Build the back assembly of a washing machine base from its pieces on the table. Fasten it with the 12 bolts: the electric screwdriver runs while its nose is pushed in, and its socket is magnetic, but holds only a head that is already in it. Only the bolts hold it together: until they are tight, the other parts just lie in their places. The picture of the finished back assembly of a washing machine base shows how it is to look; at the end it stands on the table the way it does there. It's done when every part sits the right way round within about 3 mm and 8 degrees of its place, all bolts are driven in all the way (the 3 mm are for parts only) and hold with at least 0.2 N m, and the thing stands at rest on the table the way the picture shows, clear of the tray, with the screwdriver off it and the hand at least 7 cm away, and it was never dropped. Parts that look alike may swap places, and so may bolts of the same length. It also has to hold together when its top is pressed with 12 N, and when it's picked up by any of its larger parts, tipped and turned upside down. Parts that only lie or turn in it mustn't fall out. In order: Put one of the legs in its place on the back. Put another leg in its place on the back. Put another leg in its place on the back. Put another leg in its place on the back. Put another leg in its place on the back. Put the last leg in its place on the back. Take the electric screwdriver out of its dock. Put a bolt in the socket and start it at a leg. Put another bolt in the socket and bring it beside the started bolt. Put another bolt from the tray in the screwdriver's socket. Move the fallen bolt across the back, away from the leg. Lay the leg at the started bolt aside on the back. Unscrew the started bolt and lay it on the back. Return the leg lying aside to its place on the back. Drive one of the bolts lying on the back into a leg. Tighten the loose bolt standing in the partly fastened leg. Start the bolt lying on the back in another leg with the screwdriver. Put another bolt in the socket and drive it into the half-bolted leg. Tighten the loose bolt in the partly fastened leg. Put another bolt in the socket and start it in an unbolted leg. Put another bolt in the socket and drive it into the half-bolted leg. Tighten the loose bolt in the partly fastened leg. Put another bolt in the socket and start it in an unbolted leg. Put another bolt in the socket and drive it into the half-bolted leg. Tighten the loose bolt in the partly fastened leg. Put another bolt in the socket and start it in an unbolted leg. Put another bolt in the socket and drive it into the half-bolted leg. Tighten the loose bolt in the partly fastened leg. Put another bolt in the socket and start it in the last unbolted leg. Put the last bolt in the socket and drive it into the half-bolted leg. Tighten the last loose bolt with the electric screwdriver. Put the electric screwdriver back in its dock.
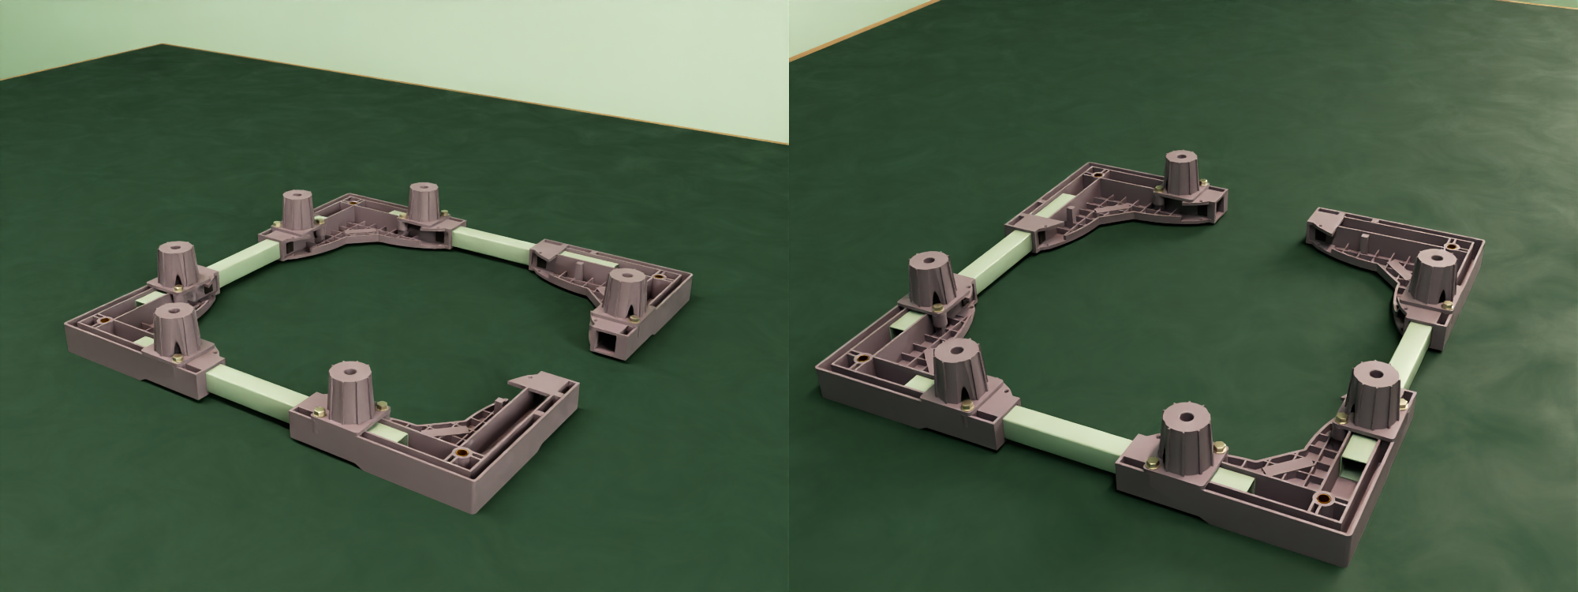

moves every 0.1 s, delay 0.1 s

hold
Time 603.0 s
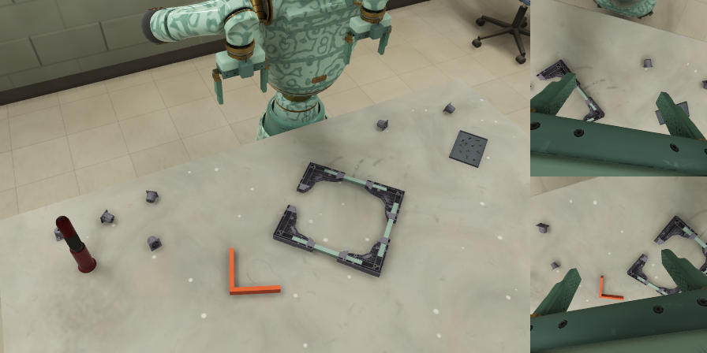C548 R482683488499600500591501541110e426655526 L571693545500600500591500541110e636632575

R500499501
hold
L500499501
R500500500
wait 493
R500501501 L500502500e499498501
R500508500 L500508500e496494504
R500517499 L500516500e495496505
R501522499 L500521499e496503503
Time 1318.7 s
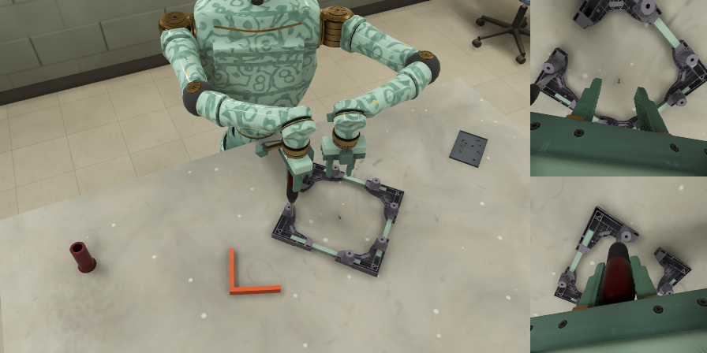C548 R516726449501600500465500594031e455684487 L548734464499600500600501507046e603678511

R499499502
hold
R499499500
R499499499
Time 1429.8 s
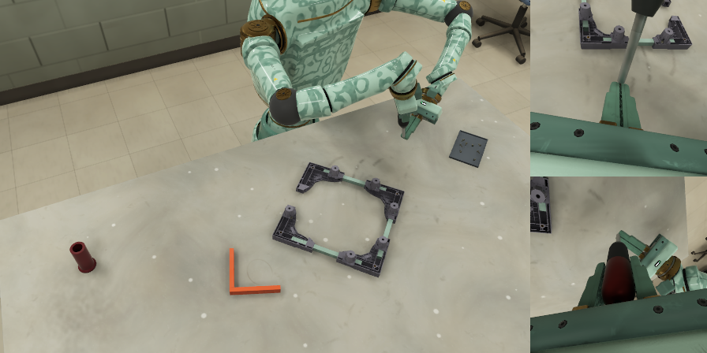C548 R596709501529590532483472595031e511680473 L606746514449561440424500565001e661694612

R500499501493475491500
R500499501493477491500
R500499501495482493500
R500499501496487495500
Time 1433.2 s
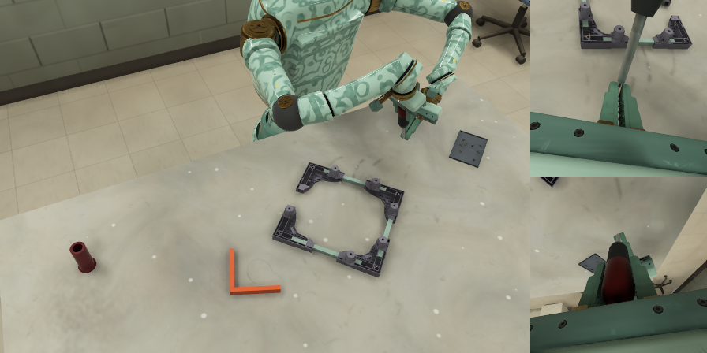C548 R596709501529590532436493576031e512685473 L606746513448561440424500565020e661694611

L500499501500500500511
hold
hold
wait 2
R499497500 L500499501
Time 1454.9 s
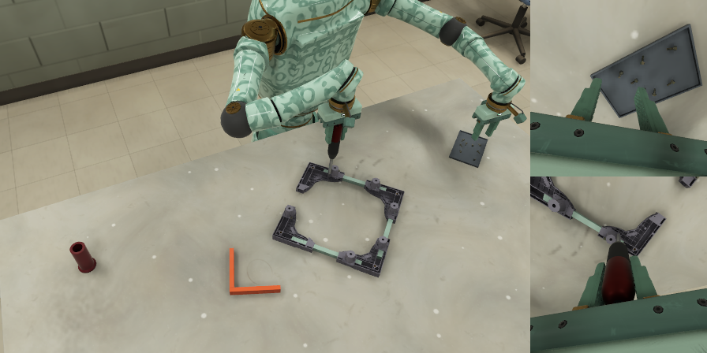C548 R547725490501600501407501464031e479689472 L678760531500600500406500467046e656703599

hold
R500499502
R499499501
hold
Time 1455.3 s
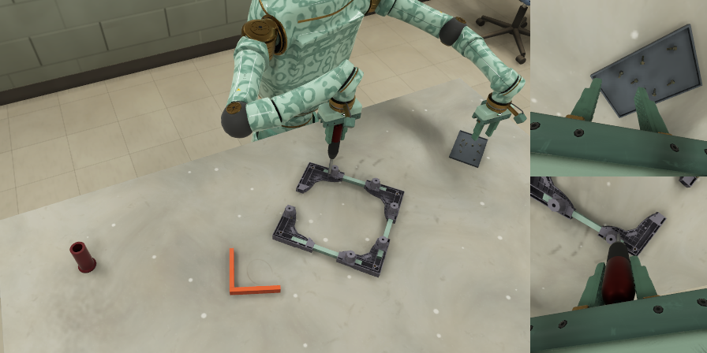C548 R547725491500600501407501464031e480689472 L678760531500600500406500467046e656703599

R499500500
hold
hold
R500499500
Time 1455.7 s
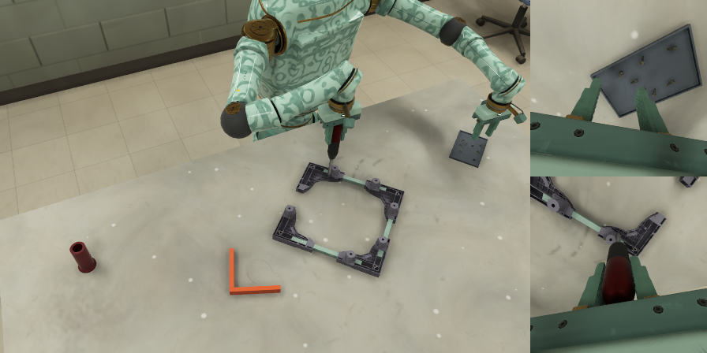C548 R547726491500600501407501464031e479689472 L678760531500600500406500467046e656703599

hold
R500500501
hold
hold
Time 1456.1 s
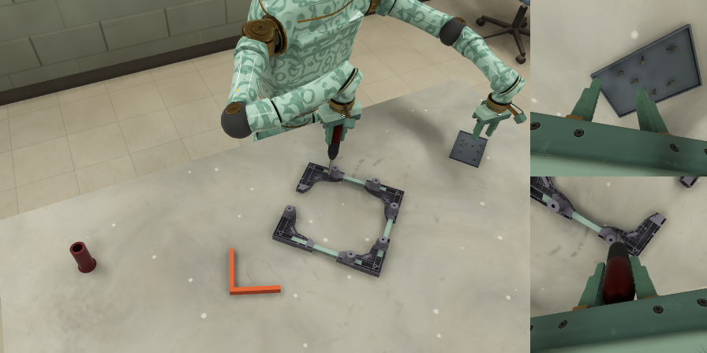C548 R547726491500600501407501464031e480689472 L678760531500600500406500467046e656703599

R500500502
R500499502
hold
R499499501
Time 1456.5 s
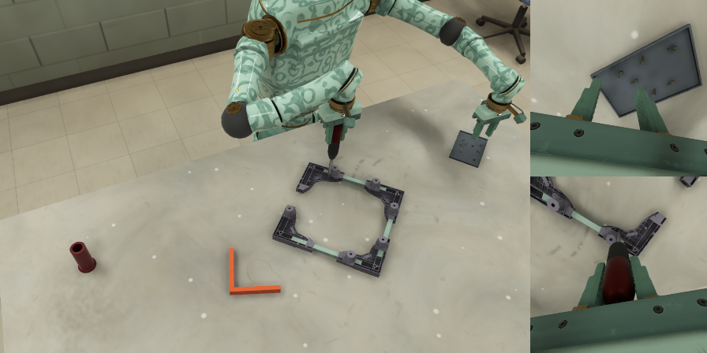C548 R547726491500600501407501464031e480689472 L678760531500600500406500467046e656703599

R498499500
hold
R500499500
hold
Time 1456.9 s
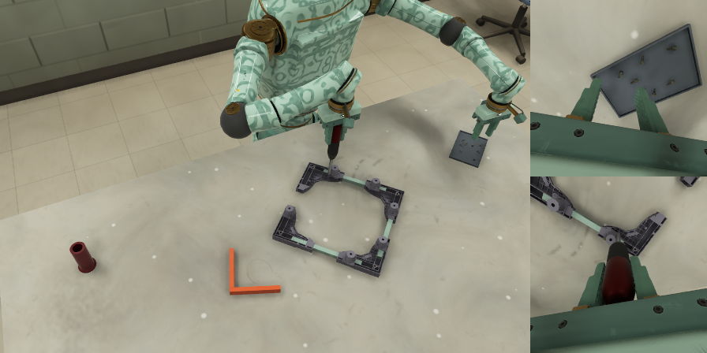C548 R547726491501600501407501464031e479690472 L678760531500600500406500467046e656703599

hold
hold
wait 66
R500500500 L500499500500501500463
R500501501 L500501500500503500500
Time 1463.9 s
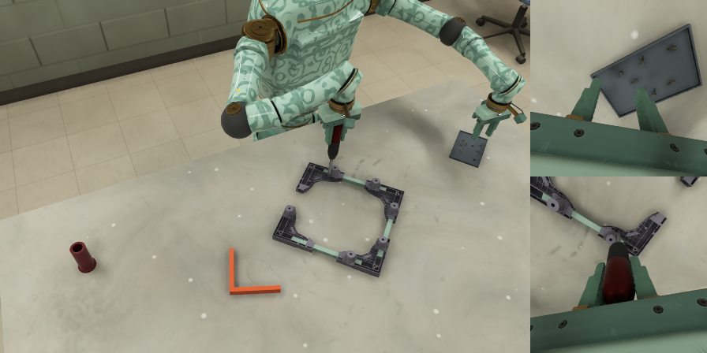C548 R547726491500600501407501464031e480690472 L678760531500600500406500467046e656703599

R500502501 L500503500500506500500
R499503500 L499506500500508500500
R499504500 L499508500500509500500
R499504500 L500509500500507500500
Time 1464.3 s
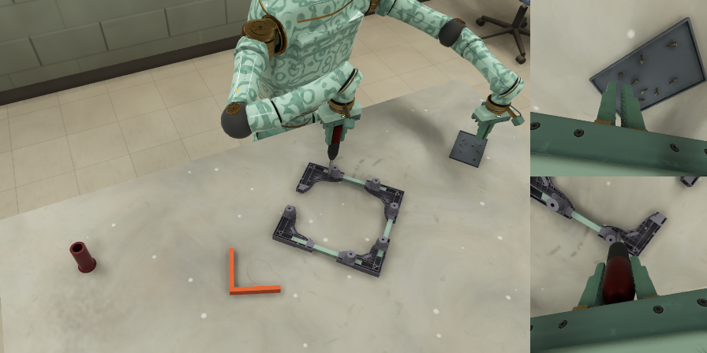C548 R547726491500600501407501464031e480690472 L678762531500600500403500476008e655704599

L500509500500504500500
R499503500 L500508501
R500503500 L500506501
L500504500
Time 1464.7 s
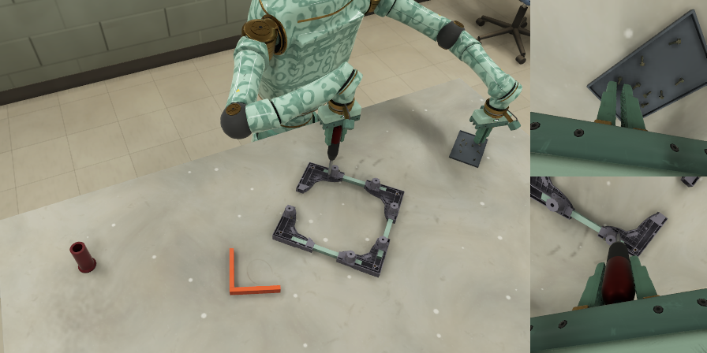C548 R547727491501600501407501464031e479690472 L678766531500600500402500481008e655706598

L500504500
L500503500
R500503500 L500502500
hold
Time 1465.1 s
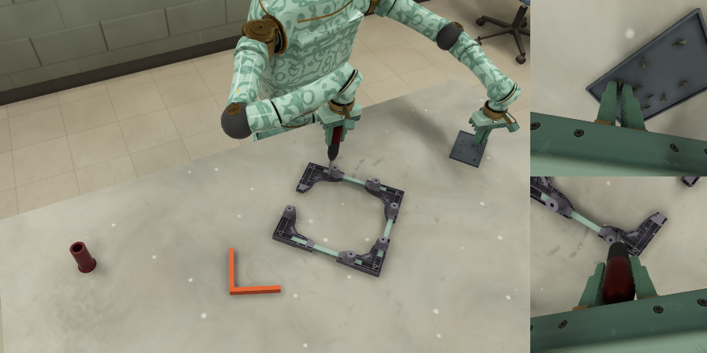C548 R547727491500600501407501464031e480690472 L678768531500600500402500481008e654707598

hold
L500500500500500499492
hold
R500503500 L499500500500500500500
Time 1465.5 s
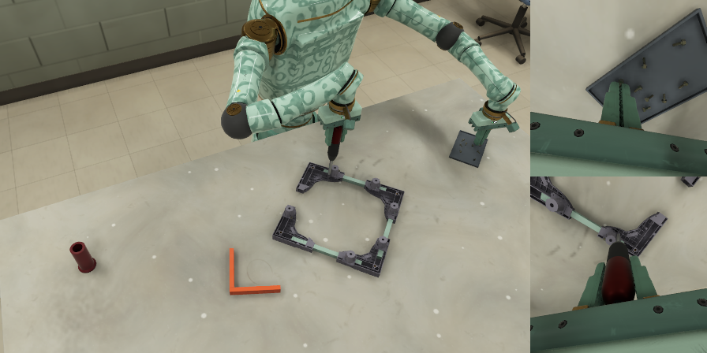C548 R547727491500600501407501464031e480690472 L678768531501600500402501481002e654707598

hold
hold
L500500500
hold
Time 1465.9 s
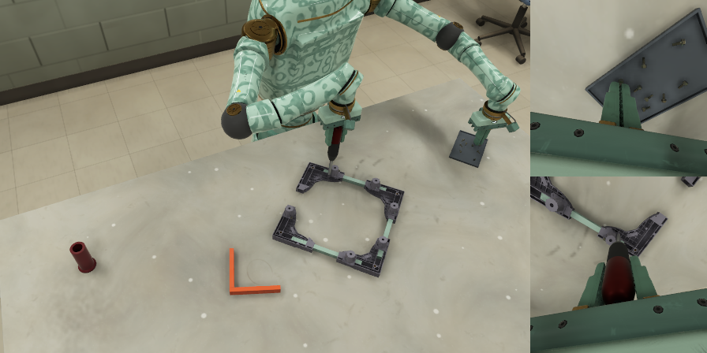C548 R547727491500600501407501464031e480690472 L678768531500600500402500481001e654707598

R499503500
hold
R500503500
L500499500
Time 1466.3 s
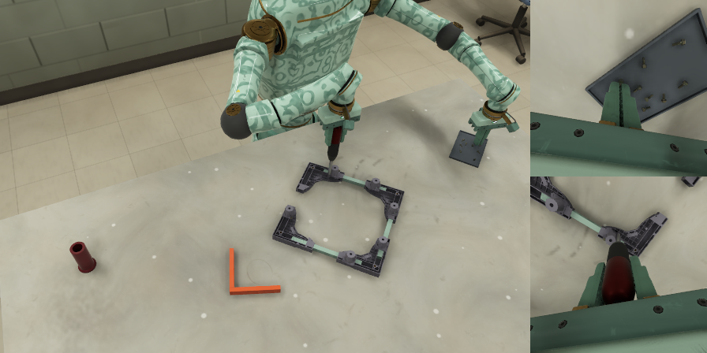C548 R547727491500600501407501464031e479691472 L678768531500600500402500481001e654707598

L500496500
L500491500
L500485500
L501481500
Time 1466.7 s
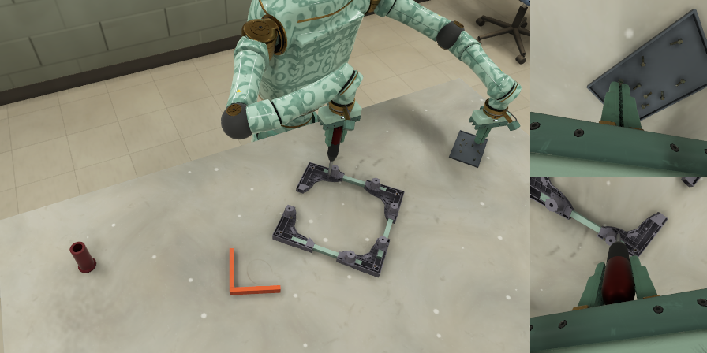C548 R547727491500600501407501464031e480691472 L678765531501600500402501481001e655706599

L501479500
L500481500
R499503500 L500485500
L499491500
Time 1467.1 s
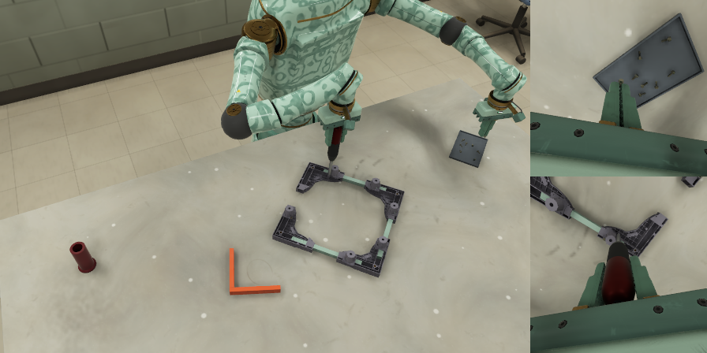C548 R547727491500600501407501463031e480691472 L678757531501600500402501481001e656702599

hold
L500499500
hold
hold
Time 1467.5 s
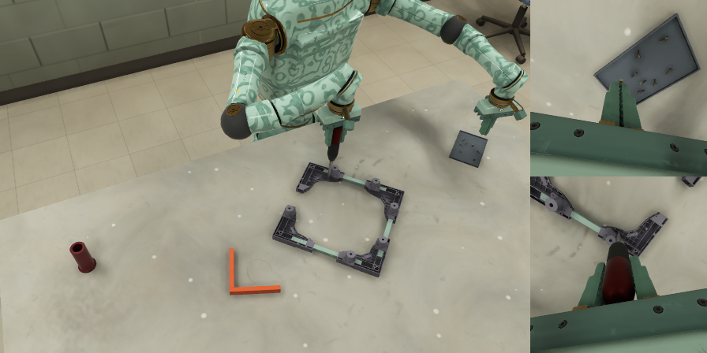C548 R547728491500600501407501464031e479691472 L678756531500600500402500481001e656701599

hold
hold
hold
hold
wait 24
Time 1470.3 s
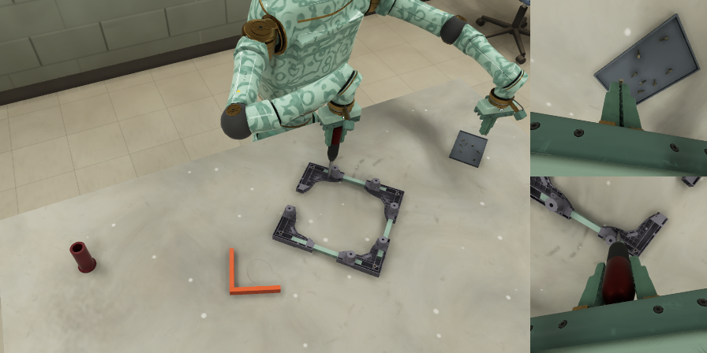C548 R547728491500600501407501464031e479691472 L678756531500600500402500481001e656701599

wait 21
R500501500
R499499500
R495499499501500497500
R491501497503500493500
R487502495504500490500
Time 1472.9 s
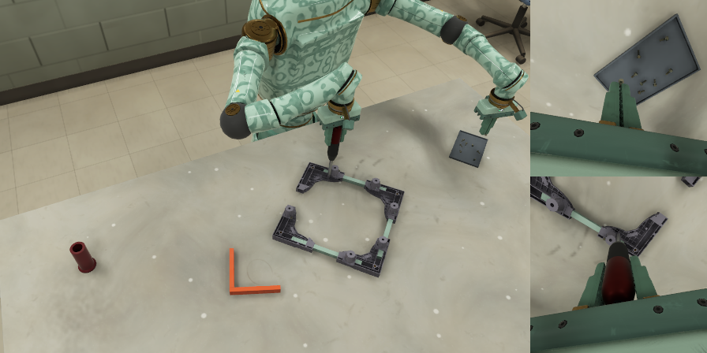C548 R546727491502600502407503464031e478691472 L678756531500600500402500481001e656701599

R485502495504500489500
R483503494505500489500
R482504494505500489500
R482505495505500490500
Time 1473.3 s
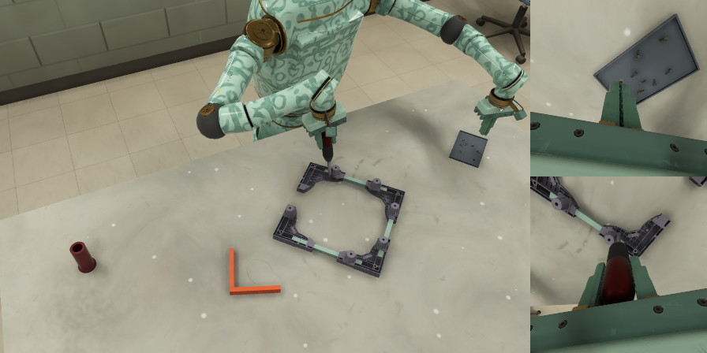C548 R540727488521597509409523464031e460695478 L678756531500600500402500481001e656701599

R483505495505500491500
R485504496504500493500
R488503497502500496500
R493501499501500498500
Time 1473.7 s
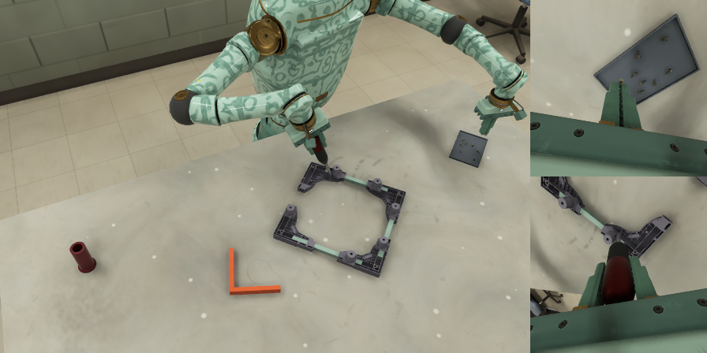C548 R534729486538591516415541467031e443691488 L678756531500600500402500481001e656701599

R496500500
R498497500
R498495500
R499493500
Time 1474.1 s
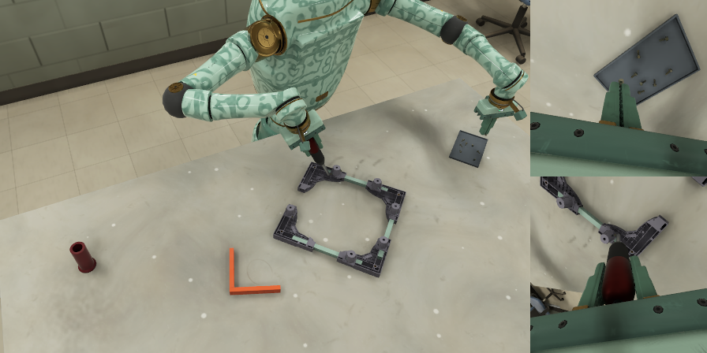C548 R532730485539590517416543467031e440688490 L678756531500600500402500481001e656701599

R499490500500500500500
R502485501499500503500
R504481502498500505500
R505484502498500504500
